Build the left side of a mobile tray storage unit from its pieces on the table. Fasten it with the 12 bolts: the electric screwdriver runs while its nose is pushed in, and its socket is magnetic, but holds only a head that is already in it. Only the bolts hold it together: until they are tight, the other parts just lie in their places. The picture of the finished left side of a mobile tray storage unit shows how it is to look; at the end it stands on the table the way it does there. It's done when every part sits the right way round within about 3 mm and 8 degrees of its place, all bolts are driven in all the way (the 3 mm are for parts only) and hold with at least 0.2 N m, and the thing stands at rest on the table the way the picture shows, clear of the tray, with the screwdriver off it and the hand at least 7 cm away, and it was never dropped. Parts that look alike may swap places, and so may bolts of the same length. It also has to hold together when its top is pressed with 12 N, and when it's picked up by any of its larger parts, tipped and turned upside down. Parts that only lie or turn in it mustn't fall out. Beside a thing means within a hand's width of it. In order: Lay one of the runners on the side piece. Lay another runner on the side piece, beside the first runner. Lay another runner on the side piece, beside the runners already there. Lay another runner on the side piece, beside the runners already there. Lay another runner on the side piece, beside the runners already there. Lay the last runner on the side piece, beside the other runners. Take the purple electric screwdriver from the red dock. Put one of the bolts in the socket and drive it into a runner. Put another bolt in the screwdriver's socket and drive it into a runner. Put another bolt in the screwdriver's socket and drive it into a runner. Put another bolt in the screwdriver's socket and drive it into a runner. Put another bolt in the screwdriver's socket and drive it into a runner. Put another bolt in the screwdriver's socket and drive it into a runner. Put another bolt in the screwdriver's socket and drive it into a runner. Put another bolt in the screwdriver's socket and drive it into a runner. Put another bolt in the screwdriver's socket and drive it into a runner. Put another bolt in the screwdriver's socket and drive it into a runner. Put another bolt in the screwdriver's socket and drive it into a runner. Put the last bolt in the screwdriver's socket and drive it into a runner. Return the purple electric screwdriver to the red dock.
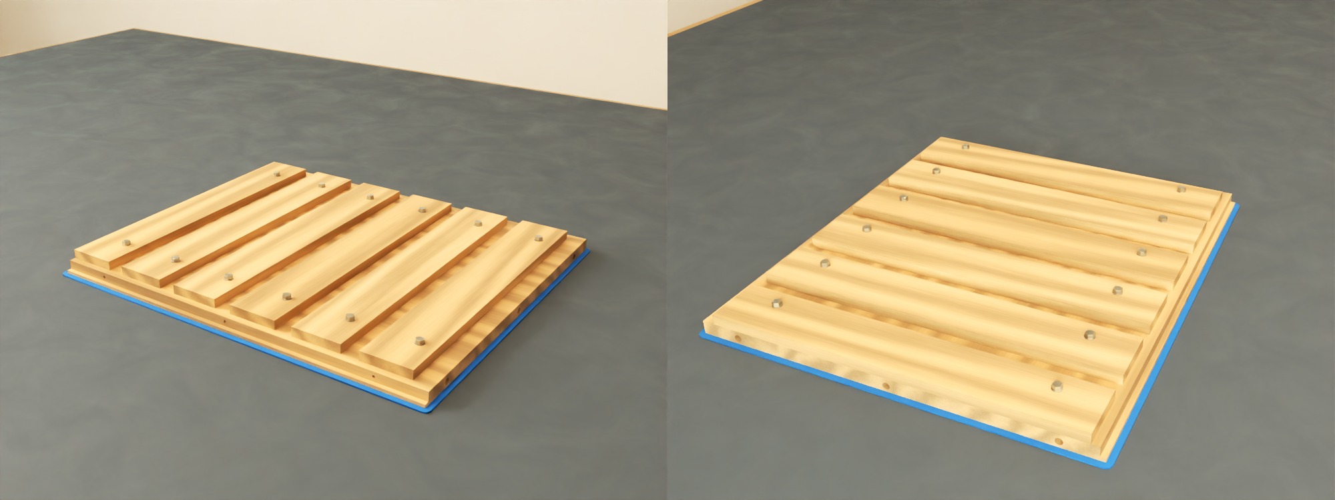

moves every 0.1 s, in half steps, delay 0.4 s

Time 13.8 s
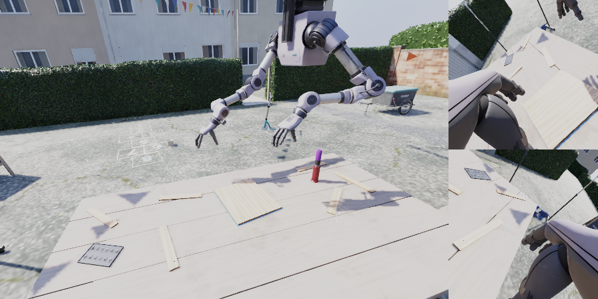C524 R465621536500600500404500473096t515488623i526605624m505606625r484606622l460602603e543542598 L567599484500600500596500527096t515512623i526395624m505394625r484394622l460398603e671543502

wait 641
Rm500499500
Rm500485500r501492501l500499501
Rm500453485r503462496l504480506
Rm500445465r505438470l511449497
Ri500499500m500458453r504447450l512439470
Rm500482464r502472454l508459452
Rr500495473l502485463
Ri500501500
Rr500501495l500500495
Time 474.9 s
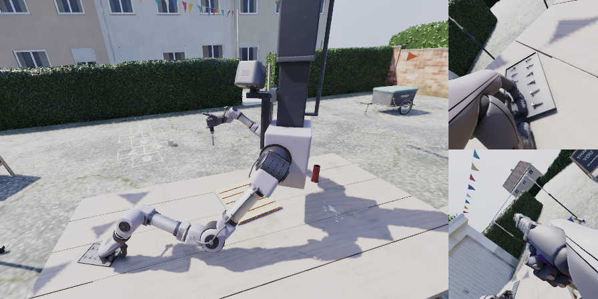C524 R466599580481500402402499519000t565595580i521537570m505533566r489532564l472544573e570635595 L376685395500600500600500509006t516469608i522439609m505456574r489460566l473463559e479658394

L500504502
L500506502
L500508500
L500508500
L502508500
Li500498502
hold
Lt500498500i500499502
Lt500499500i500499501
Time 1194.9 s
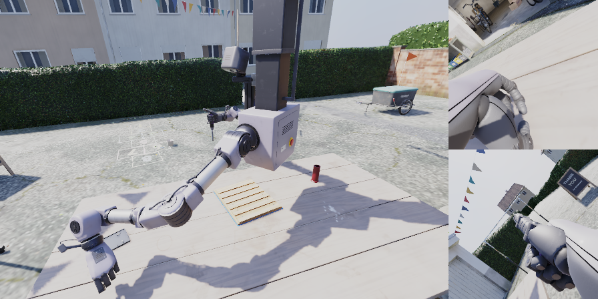C524 R463598603465496406407494535000t565595580i521535564m505531559r489529555l473539568e560640593 L388674357499600501428498570002t515466608i522442609m505457574r489460566l473462559e451610381

hold
hold
hold
hold
L500500500 B504497500
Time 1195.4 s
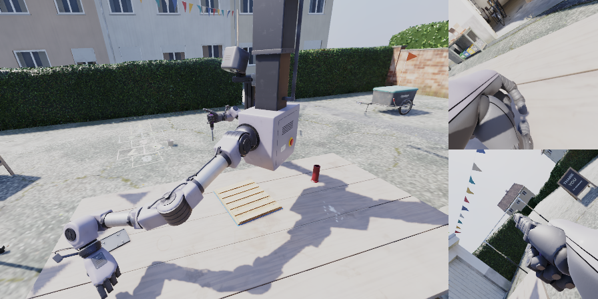C524 R463598603465496406407494535000t565595580i521535564m505531559r489529555l473539568e560640593 L390673355500600500425500566002t515466608i522442609m505457574r489460566l473462559e451609380

B511492500
B520485500
B530477500
B538471500
B545466500
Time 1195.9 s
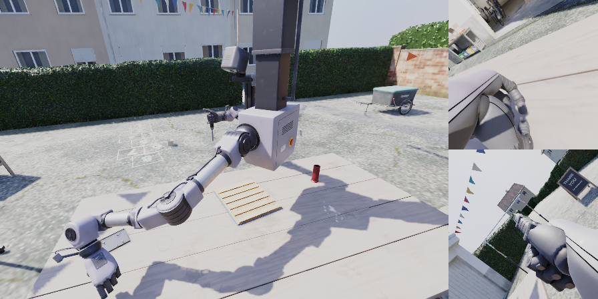C524 R462599604465496406407494535000t565595580i521535564m505531559r489529555l473539568e560640595 L389673356500600500425500566002t515466608i522442609m505457574r489460566l473462559e451609382

B550463500
B554460500
B555459500
B555459501
B553460501
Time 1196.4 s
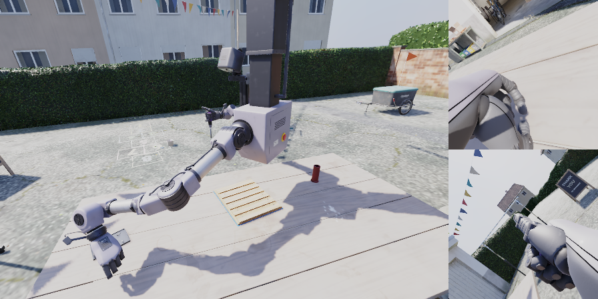C524 R457598625465496407407494535000t565595580i521535564m505531559r489529555l473539568e553640620 L384673377500600500425500566002t515466608i522442609m505457574r489460566l473462559e444609407

B550463500
B544467500
B537472500
B528478500
B520485500
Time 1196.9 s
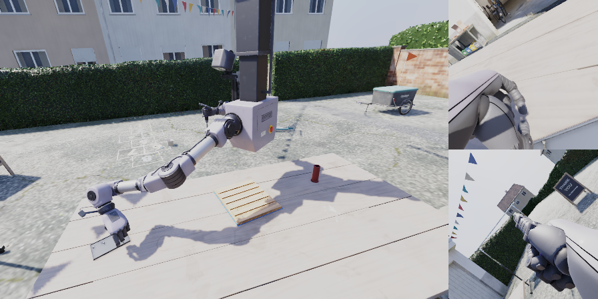C524 R446598663465497406407494535000t565595580i521535564m505531559r489529555l473539568e544640653 L373674415500600500425500566002t515466608i522442609m505457574r489460566l473462559e435609440

B511492500
hold
hold
hold
hold
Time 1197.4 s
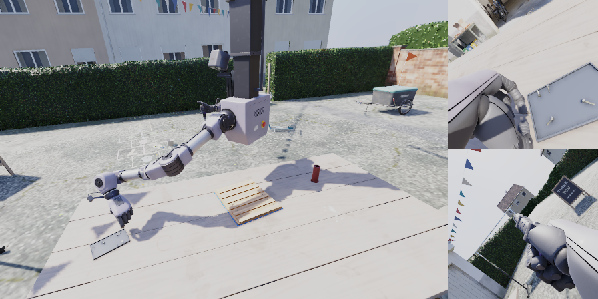C524 R442598679465497406407494535000t565595580i521535564m505531559r489529555l473539568e539640670 L369674431500600500425500566002t515466608i522442609m505457574r489460566l473462559e430609457

hold
hold
hold
hold
hold
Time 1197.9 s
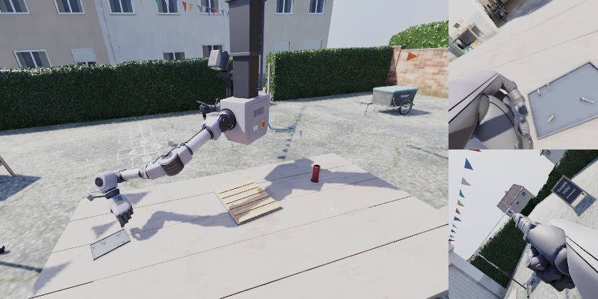C524 R442598679465496406407494535000t565595580i521535564m505531559r489529555l473539568e539640669 L369673431500600500425500566002t515466608i522442609m505457574r489460566l473462559e431609456

hold
hold
hold
hold
hold
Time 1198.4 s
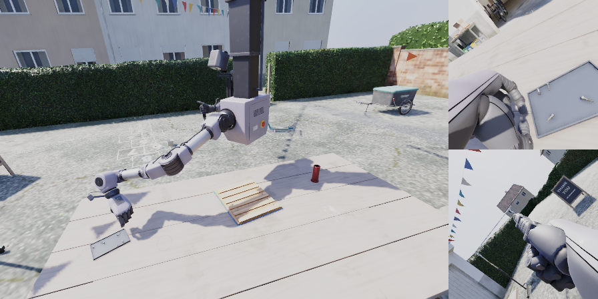C524 R442598679465496406407494535000t565595580i521535564m505531559r489529555l473539568e539640669 L369673431500600500425500566002t515466608i522442609m505457574r489460566l473462559e430609456

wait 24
L497506495
L491518485
L489528479
L487534476500502500500
L488532481
L492528490
L497524497
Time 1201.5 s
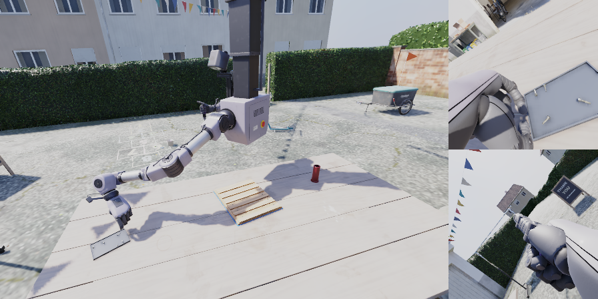C524 R442598679465496406407494535000t565595580i521535564m505531559r489529555l473539568e539640669 L367677427500600501425500566002t515466608i522442609m505457574r489460566l473462559e428616462

L498522500
L500514500
L500510500
L498506500
L498504500
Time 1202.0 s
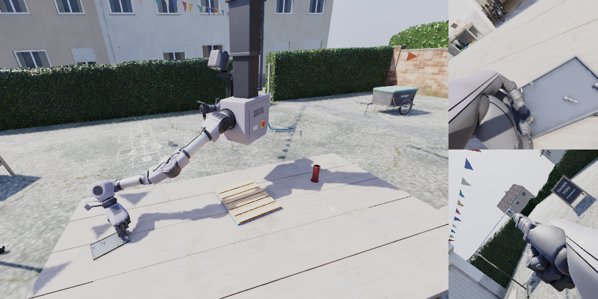C524 R442598679465496406407494535000t565595580i521535564m505531559r489529555l473539568e539640669 L366683425500600500425500566002t515466608i522442609m505457574r489460566l473462559e423622472

L500504502
hold
Lt500501501
hold
hold
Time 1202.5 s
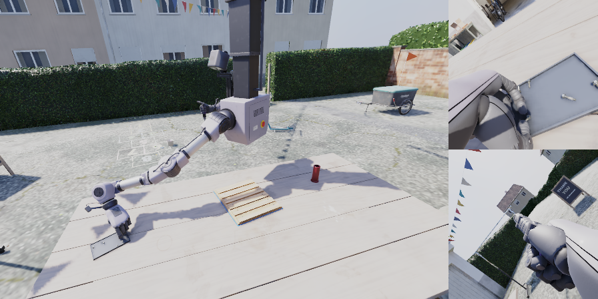C524 R442598679465496406407494535000t565595580i521535564m505531559r489529555l473539568e539640669 L366685425500600500425500566001t515465608i522442609m505457574r489460566l473462559e422623474

Lt500501502
hold
Lt501502502
L501506502
Lt501501501
L501506502t501499500i500501500
Lt501497499i500503499m500500499r500500499l500500499
Lt501495498i500505497m500500497r500500497l500500497
Lt501494498i500506497
Lm500500497r500500497
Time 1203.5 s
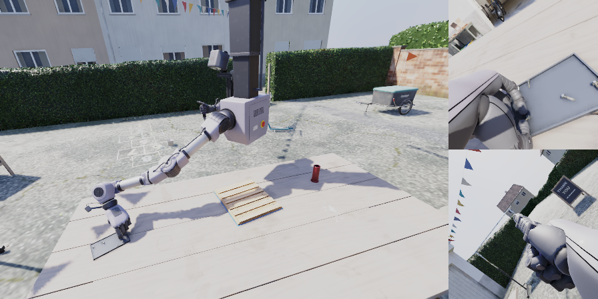C524 R442598679465496406407494535000t565595580i521535564m505531559r489529555l473539568e539640669 L366685425499600500425499566000t515464608i522442609m505457574r489460566l473462559e422623474

L502504500t500497499m500500497r500500497l500500498
Lt500496499i500503499m500500497l500500498
L501506502m500500497r500500497l500500498
Lm500500497r500499497l500500498
L501506502t501498500i500503499m500500497l500499498
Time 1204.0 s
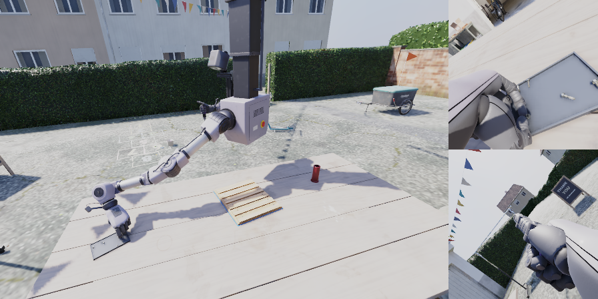C524 R442598679465496406407494535000t565595580i521535564m505531559r489529555l473539568e539640669 L366685425500600500425500566000t516460607i521447607m505457570r489460562l473462557e422623474

Lt500503502i500500501
Lm500499500r500499501l500499500
Lt501500501i500502500m500499502r500500502l500500502
Lt501499500i500502499l500500501
Lt501498500
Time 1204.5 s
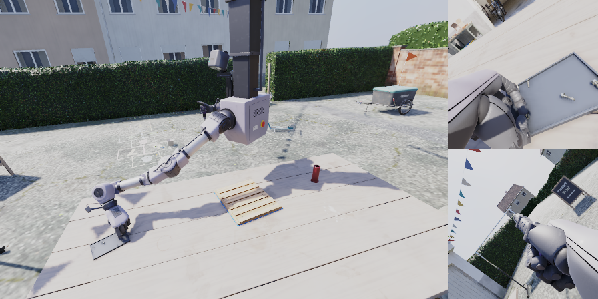C524 R442598679465496406407494535000t565595580i521535564m505531559r489529555l473539568e539640669 L366685425500600500425500566000t516459606i521447608m505457566r488459558l473462553e422623475

Li500503499
L501504502
L501502502
L501498504
L501492504
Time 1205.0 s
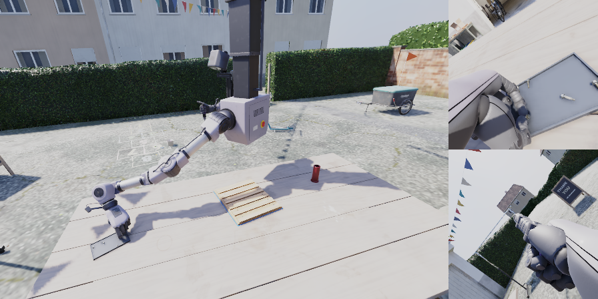C524 R442598679465496406407494535000t565595580i521535564m505531559r489529555l473539568e539640669 L366685425500600500425500566000t515459607i521447608m505456567r488459560l473461554e422623475

L502488500
L500486498t501498499i500503498
L499482498
L500476502
L500474502
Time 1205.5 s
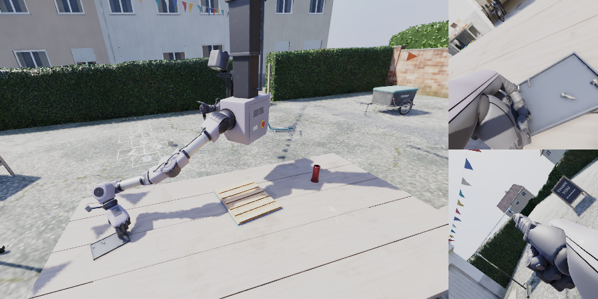C524 R442598679465496406407494535000t565595580i521535564m505531559r489529555l473539568e539640669 L366684426500600500425500566000t516459607i521447609m505456567r488459560l473461554e423623472

L500474500
L500478500
L500480500
L500486500t501498500
hold
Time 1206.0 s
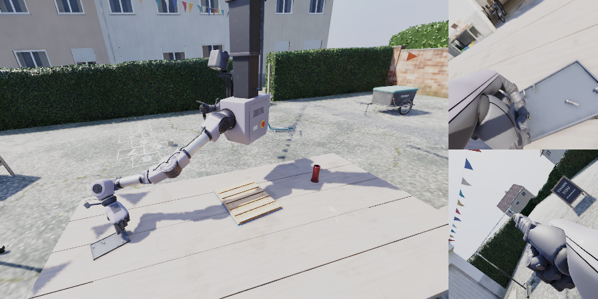C524 R442598679465496406407494535000t565595580i521535564m505531559r489529555l473539568e539640669 L366679425500600500425500566000t516459607i521448609m505456567r488459560l473461554e425620468

hold
Li500504498
hold
hold
Lt501497499
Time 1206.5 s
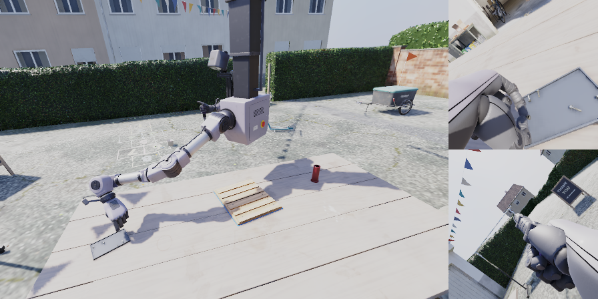C524 R442598679465496406407494535000t565595580i521535564m505531559r489529555l473539568e539640669 L366675425500600500425500566000t516459607i521447609m505456567r488459560l473461554e426617465

hold
Li500504497
hold
hold
hold
hold
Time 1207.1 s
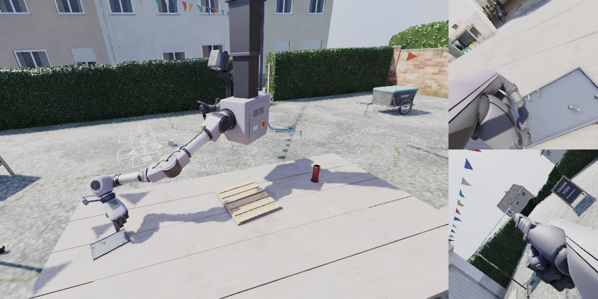C524 R442598679465496406407494535000t565595580i521535564m505531559r489529555l473539568e539640669 L366675425500600500425500566000t516459608i521448609m505456567r488459560l473461554e426618465

hold
Lt501498499
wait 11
R500492500 L500494500
R500478500e500478500 L500480500t501498500e500478500
R500460500e500460500 L500460500e500460502
R500450502e500446498 L500450502e499448504
R500448502e500446498 L500450502e500448502
R500450500e500448498 L500452500e500450502
R500462500e500458498 L500462500e500460502
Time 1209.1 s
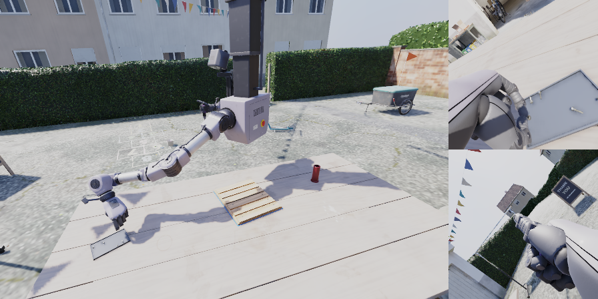C524 R442592679465496406407494535000t565595580i521535564m505531559r489529555l473539568e539636670 L366669425500600500425500566000t516459608i521448609m505456567r488459560l473461554e426613465

R498482500 L500482500
hold
hold
hold
L500498502
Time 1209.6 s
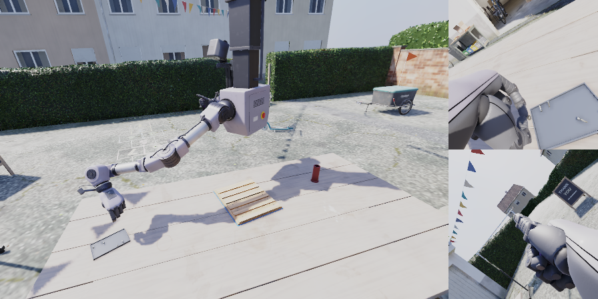C524 R442583679465497406407494535000t565595580i521535564m505531559r489529555l473539568e539625669 L366660425500600500425500566000t516459608i521448609m505456567r488459560l473461554e426603465

hold
hold
hold
hold
hold
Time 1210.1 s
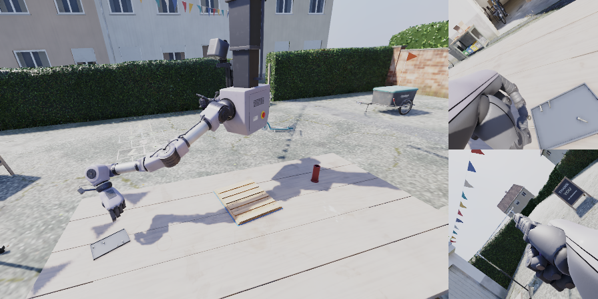C524 R442584679465496406407494535000t565595580i521535564m505531559r489529555l473539568e539625669 L366660425500600500425500566000t516459608i521448609m505456567r488459560l473461554e426603465

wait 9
R499500496 L500500508504502499500
R496500491502498500500 L499500520509506498500
R493502486500496500500 L496500540517514498500
R491502485500496500500 L495498561526520496500
R487504478502494499500 L495498581532526494500
R483506469502492499500 L495498596538528495500
R478508464502492500500 L496500602540530495500
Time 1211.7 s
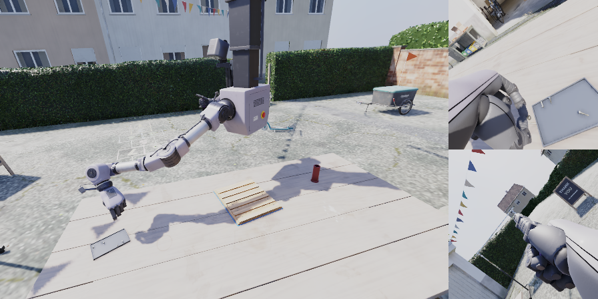C524 R441584677466496406406493534000t565595580i521535564m505531559r489529555l473539568e538626669 L366661430501600506428497570000t516459608i521448609m505456567r488459560l473461554e428601462

R478510462502492500500 L498498602542530496500
R477510459502490500500 L502502603542530498500
R476508455500488498500 L504502602539530499500
R475510451500488498500 L505504604537530499500
R476512447502488500500 L503502606537528501500
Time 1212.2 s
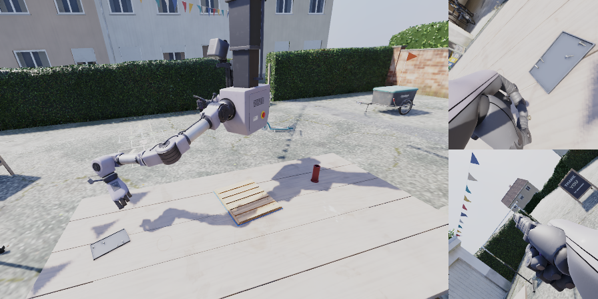C524 R436586669473497404404494527000t565595580i521535564m505531559r489529555l473539568e531629664 L366660457512592538449473582000t516459608i521448609m505456567r488459560l473461554e429595458

R475512449502488500500 L504502608537526501500
R473510450502488500500 L506502611536526503500
R472510454502490499500 L505504606534526502500
R472510454502490499500 L505504604534526504500
R473510452502488499500 L508504603534526504500
